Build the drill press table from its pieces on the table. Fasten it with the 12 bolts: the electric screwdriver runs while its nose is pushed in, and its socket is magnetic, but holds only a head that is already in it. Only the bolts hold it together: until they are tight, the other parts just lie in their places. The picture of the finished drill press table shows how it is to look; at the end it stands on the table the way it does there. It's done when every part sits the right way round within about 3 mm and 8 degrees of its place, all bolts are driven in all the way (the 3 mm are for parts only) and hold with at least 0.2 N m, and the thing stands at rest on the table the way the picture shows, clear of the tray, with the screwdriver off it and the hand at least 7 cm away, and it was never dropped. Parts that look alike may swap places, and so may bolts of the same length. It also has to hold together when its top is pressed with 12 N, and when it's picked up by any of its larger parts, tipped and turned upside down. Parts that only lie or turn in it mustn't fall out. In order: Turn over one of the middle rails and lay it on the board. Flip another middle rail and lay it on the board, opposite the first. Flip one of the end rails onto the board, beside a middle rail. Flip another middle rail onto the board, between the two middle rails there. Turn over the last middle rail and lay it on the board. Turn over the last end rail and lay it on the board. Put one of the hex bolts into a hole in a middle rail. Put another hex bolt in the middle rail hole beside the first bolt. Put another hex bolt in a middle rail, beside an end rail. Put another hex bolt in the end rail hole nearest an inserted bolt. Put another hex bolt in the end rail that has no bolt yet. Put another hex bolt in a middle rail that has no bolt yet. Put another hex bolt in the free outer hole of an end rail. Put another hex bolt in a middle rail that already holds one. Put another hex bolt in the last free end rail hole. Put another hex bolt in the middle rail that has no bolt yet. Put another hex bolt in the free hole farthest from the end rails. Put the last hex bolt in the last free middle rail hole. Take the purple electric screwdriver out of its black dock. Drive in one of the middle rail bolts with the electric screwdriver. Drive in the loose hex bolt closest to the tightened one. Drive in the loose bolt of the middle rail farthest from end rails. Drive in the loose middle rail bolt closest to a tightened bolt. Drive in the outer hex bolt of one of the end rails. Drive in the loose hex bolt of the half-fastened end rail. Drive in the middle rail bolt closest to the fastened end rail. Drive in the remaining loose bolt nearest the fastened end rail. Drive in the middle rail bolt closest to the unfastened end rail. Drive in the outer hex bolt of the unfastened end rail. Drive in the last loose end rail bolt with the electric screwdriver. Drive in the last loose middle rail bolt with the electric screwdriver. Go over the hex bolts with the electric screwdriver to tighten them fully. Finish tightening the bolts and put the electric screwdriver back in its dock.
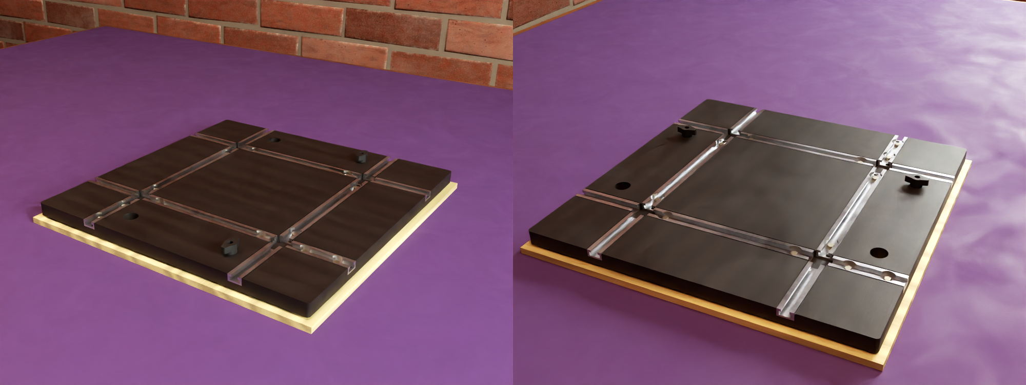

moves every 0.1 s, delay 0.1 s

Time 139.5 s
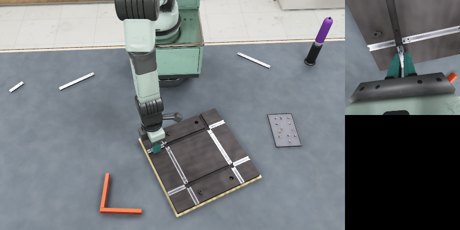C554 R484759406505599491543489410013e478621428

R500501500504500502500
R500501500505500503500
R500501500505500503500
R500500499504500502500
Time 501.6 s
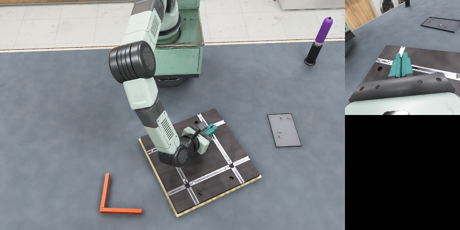C554 R536754425562539568574500433005e472660414

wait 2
R499501500
R499502500
R500503500
R500504500
hold
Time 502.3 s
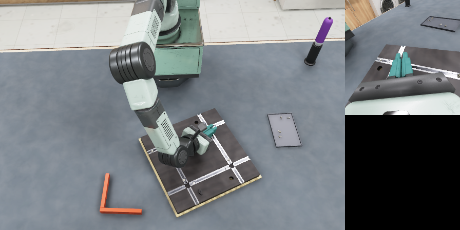C554 R535756425562539568574500433005e472661414

R499502500
hold
R499502500
hold
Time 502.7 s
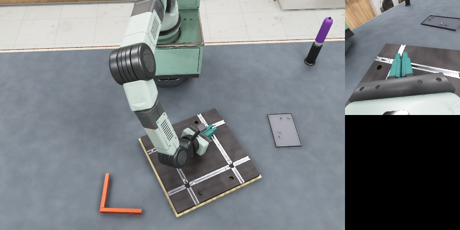C554 R535756425562539568574500433005e472662414

R500501500
hold
hold
hold
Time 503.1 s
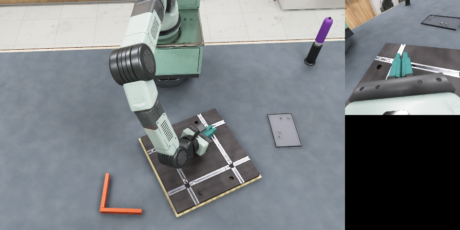C554 R535757425562539568574500433005e472662414

hold
hold
hold
hold
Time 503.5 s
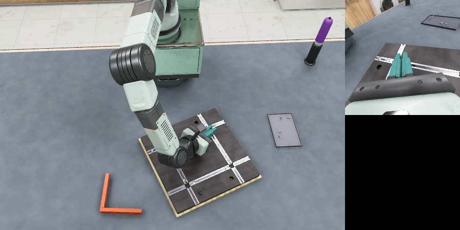C554 R535757425562539568574500433005e472662414

hold
R500500500500500500516
hold
hold
